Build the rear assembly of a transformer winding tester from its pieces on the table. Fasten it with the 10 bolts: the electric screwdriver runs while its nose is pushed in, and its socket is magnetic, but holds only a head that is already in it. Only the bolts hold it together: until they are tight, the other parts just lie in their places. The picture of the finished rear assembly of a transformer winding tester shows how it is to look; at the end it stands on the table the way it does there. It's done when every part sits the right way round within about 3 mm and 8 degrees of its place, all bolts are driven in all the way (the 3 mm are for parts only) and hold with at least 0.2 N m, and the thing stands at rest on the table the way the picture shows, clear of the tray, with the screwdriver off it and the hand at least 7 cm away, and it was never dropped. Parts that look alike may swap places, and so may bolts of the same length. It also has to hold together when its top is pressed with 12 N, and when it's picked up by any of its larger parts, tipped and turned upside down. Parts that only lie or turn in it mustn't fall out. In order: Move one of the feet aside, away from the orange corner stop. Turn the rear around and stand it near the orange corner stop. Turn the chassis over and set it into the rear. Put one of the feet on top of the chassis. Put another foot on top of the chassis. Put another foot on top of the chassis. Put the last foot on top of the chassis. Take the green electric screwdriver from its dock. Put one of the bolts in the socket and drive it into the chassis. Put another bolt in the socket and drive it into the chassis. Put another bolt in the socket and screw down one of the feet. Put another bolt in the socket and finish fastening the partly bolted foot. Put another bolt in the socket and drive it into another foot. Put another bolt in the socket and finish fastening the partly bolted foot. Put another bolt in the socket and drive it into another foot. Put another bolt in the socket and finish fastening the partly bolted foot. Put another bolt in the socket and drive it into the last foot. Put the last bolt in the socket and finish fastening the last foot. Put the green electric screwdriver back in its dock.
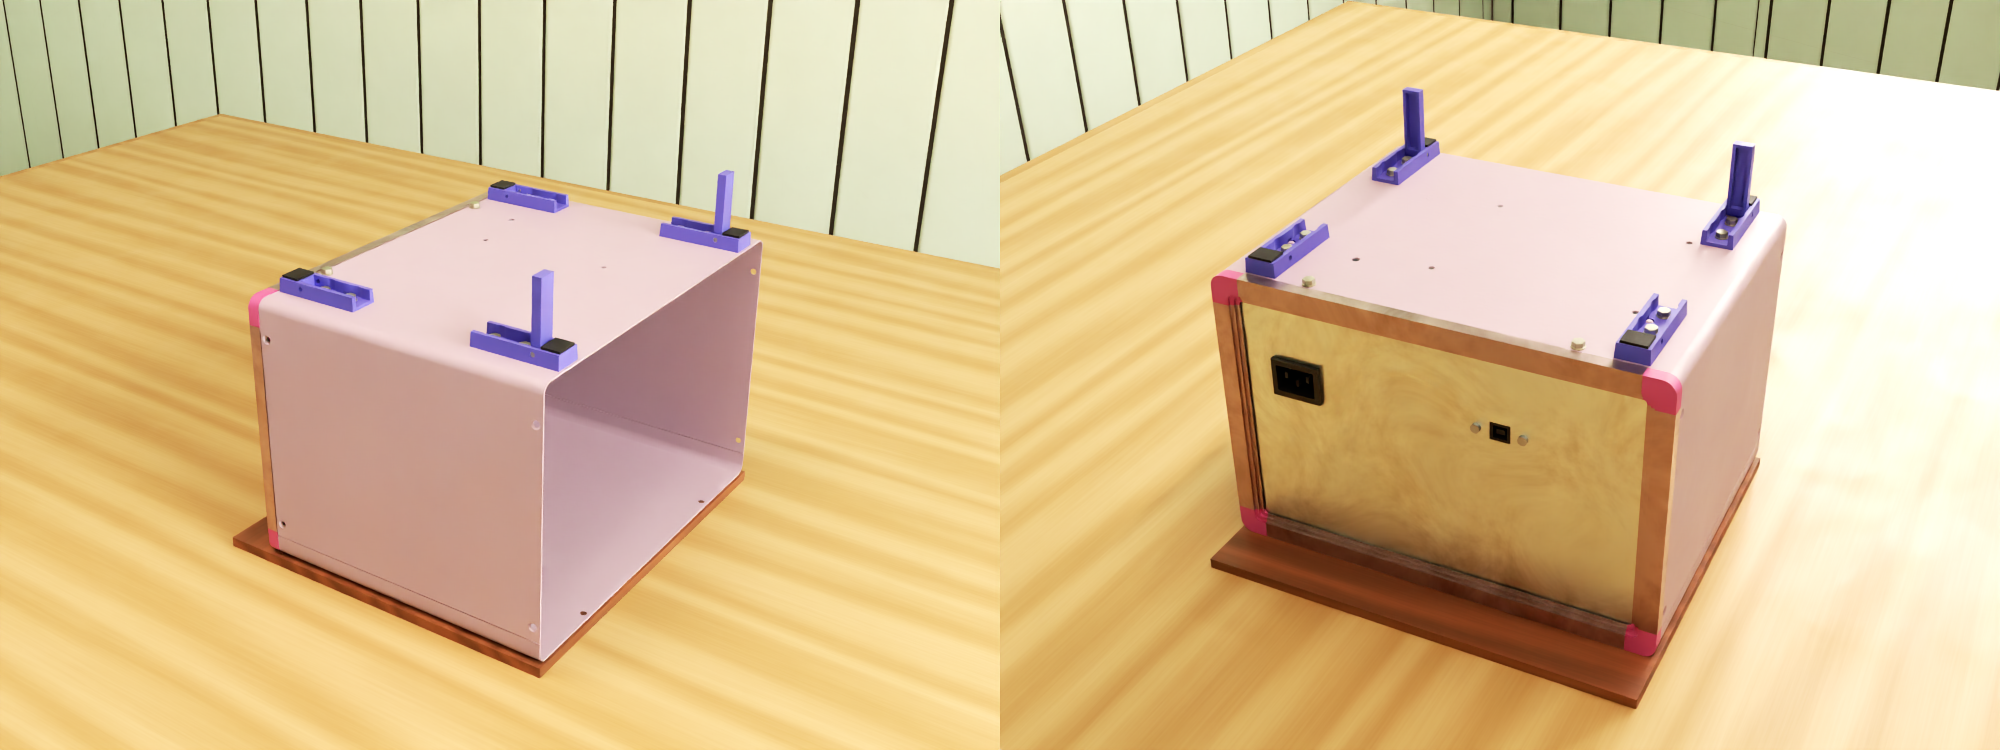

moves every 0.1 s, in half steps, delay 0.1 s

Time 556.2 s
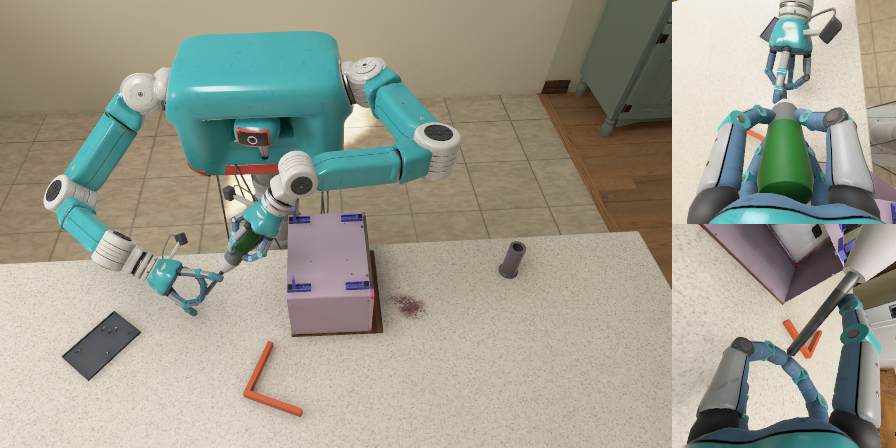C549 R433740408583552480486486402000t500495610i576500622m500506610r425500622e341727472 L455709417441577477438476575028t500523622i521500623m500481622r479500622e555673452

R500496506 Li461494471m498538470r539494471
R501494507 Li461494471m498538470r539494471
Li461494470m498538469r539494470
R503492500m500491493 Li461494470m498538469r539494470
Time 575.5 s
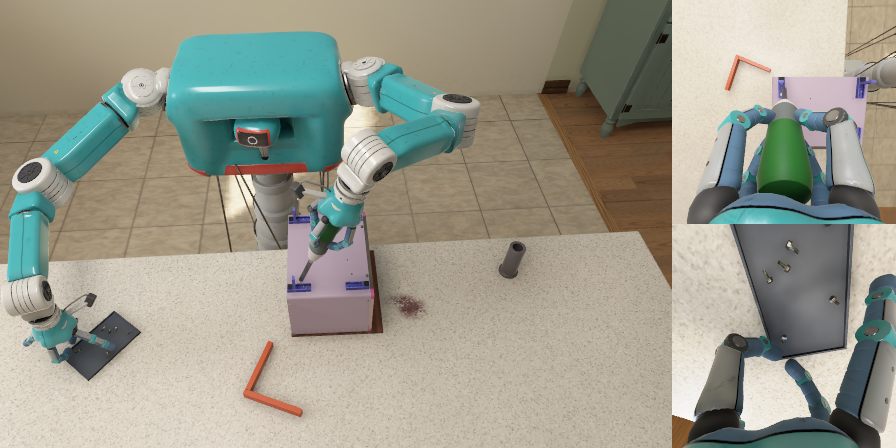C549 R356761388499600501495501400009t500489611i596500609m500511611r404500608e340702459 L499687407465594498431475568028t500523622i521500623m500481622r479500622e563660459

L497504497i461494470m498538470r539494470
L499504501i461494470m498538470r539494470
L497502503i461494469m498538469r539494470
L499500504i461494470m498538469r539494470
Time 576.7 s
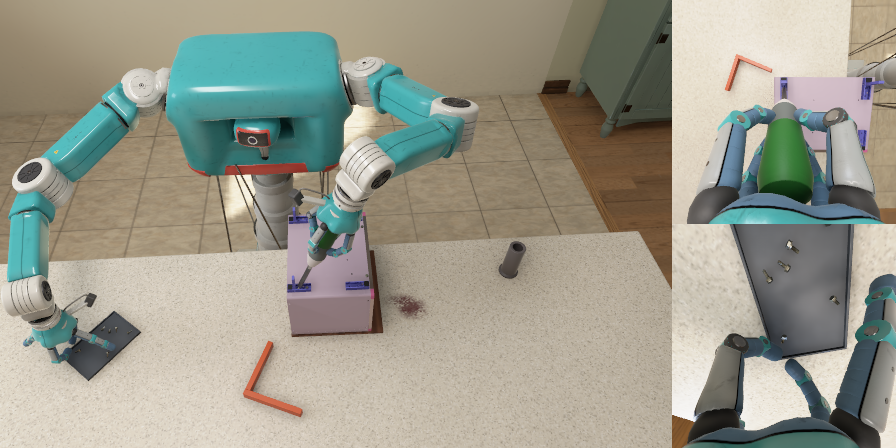C549 R356761388499600501495501400009t500489611i596500609m500511611r404500608e340702459 L499690405465594498431475568028t500523622i521500623m500481622r479500622e563661458

Li461494470m498538470r539494470
Li461494470m498538470r539494470
Li461494470m498538470r539494470
Li461494470m498538470r539494470
Li461494470m498538470r539494470
L500494500i461494470m498538470r539494470
Li461494470m498538470r539494470
L501496501i461494470m498538469r539494470
L503498503i461494470m498538469r539494470
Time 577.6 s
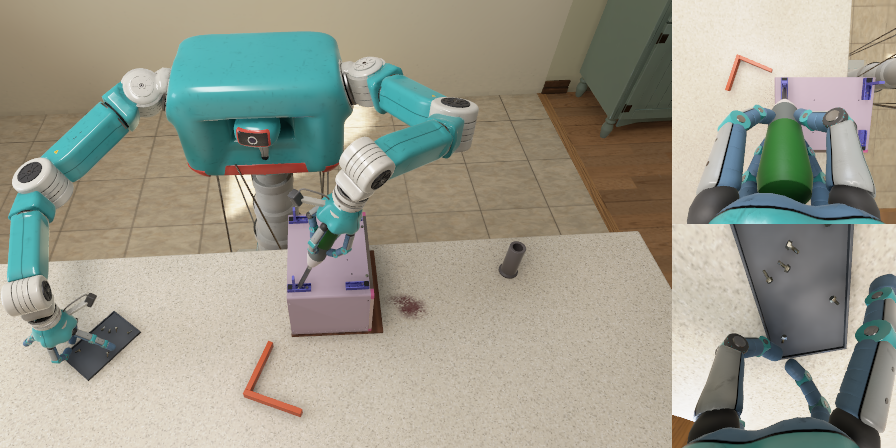C549 R356761388499600501495501400009t500489611i596500609m500511611r404500608e340702459 L499690405465594498431475568028t500523622i521500623m500481622r479500622e562661458

L503498503i461494469m498538469r539494470
L503498503i461494469m498538469r539494470
L503496503i461494470m498538469r539494470
L503496503i461494470m498538469r539494470
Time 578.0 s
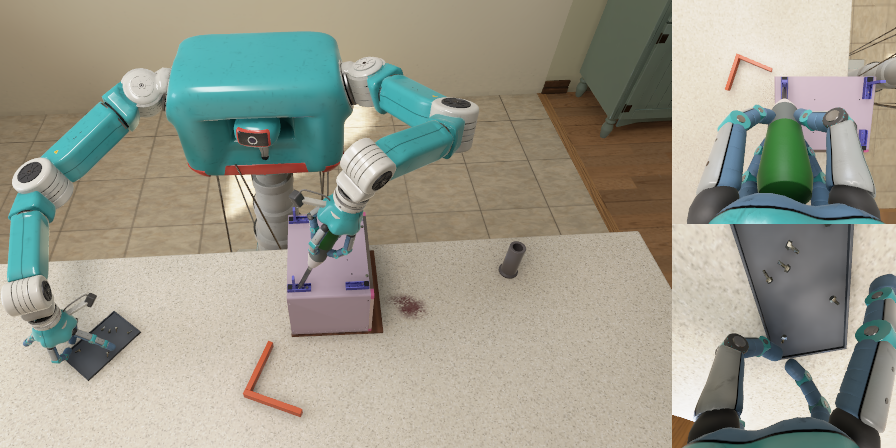C549 R356761388499600501495501400009t500489611i596500609m500511611r404500608e340702459 L499691405465594498431475568028t500523622i521500623m500481622r479500622e563661458

L504496501i461494470m498538469r539494470
Li461494470m498538469r539494470
L499494501500500497500i461494470m498538469r539494470
L477486502500500483500i461494470m498538469r539494470
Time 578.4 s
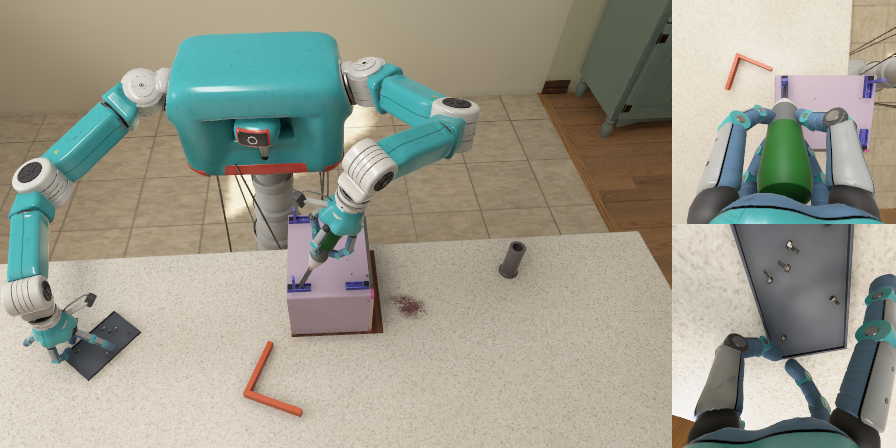C549 R356761388499600501495501400009t500489611i596500609m500511611r404500608e340702459 L500691405465593498431475568028t500523622i521500623m500481622r479500622e563662459

L455478502501500469500i461494470m498538469r539494470
L443480502501500466500i461494470m498538469r539494470
L446488502502500468500i461494470m498538469r539494470
L456492501501500469500i461494470m498538470r539494470
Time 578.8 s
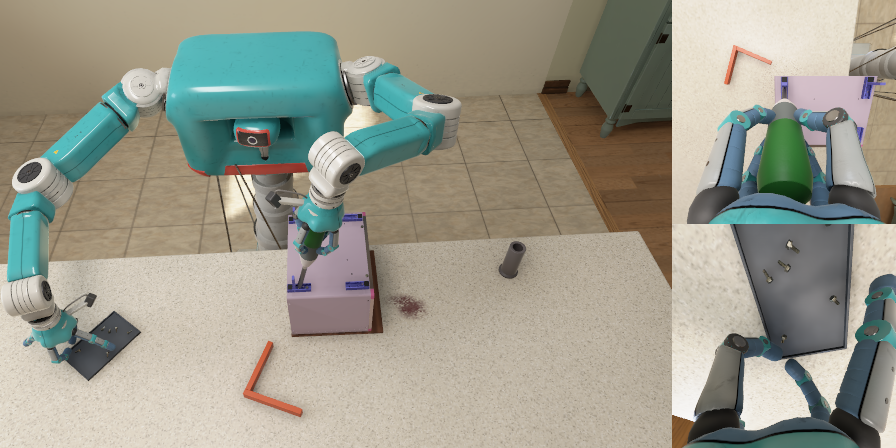C549 R356761388499600501495501400009t500489611i596500609m500511611r404500608e340702459 L492689405481598499428487568028t500523622i521500623m500481622r479500622e551656455

L462492501500500475500i461494470m498538470r539494470
L476496501499500487500i461494470m498538469r539494470
L493498501499500496500i461494470m498538470r539494470
Li461494470m498538470r539494470
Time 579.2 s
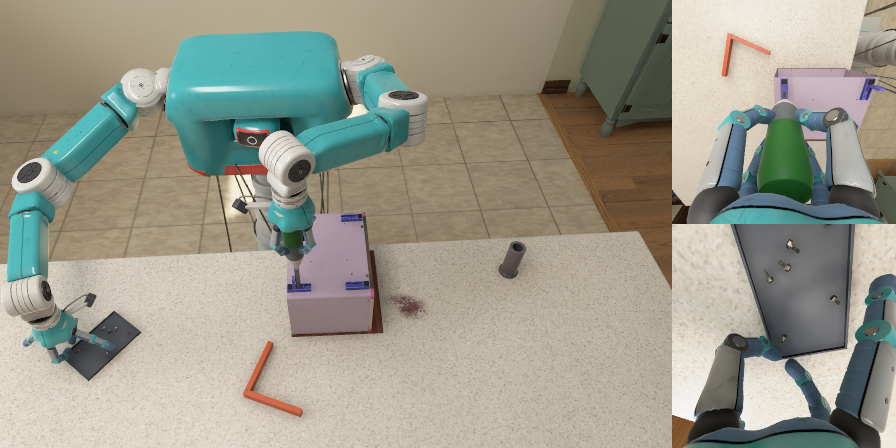C549 R356761388499600501495501400009t500489611i596500609m500511611r404500608e340702459 L485688404499600500427500568028t500523622i521500623m500481622r479500622e537652452

Li461494470m498538469r539494470
Li461494470m498538469r539494470
Li461494470m498538469r539494470
Lt500477487i461494470m498538470r539494470
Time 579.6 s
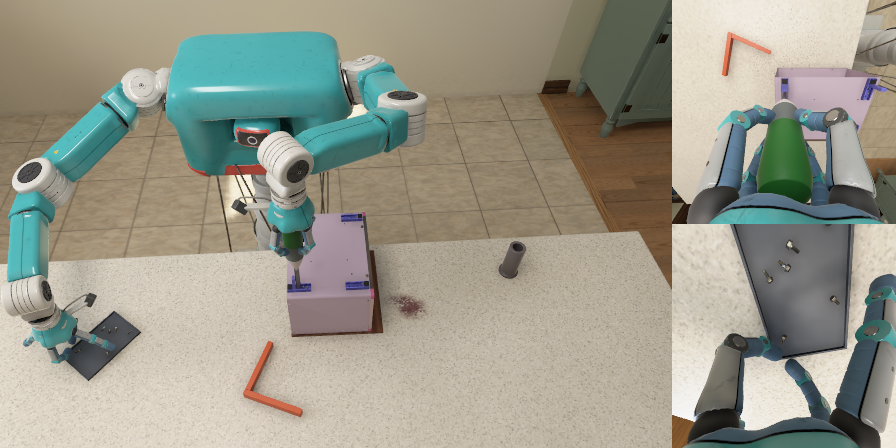C549 R356761388499600501495501400009t500489611i596500609m500511611r404500608e340702459 L485689404499600499427500568028t500523622i521500623m500481622r479500622e536652452

Li461494470m498538470r539494470
L500500503i461494470m498538469r539494470
L500508503i461494470m498538469r539494470
L500516503i461494470m498537471r539494471
Li461494470m498536472r539494471
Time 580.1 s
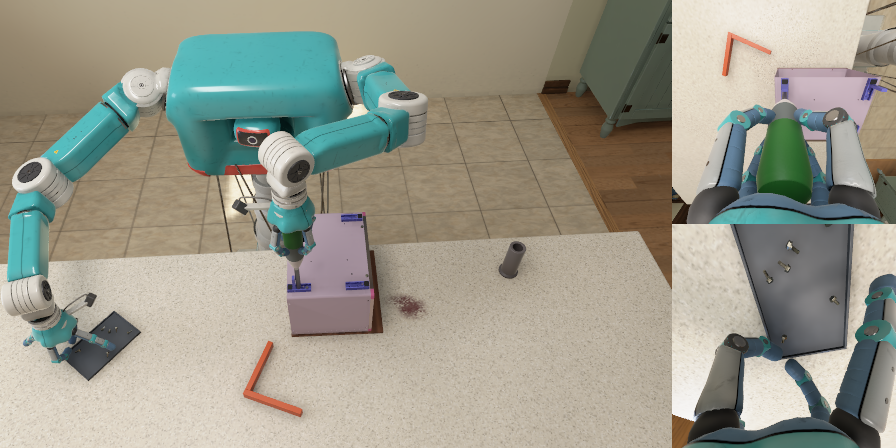C549 R356761389499600500495500400009t500489611i596500609m500511611r404500608e340702459 L485689405499600499427500568028t500523622i521500623m500481622r479500622e537653452

L500510500i461494470m498536473r539494471
L500508500i461494470m498536472r539494472
Li461494470m498537472r538494472
Li461494470m498537472r539494472
